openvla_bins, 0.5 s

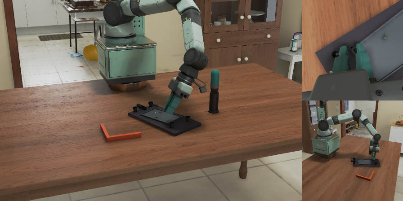R 70 36 1642, -46 87 15, -35 -34 88, 15. Camera 685, -1 -94 -35

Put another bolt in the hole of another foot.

103 123 161 115 153 192 41
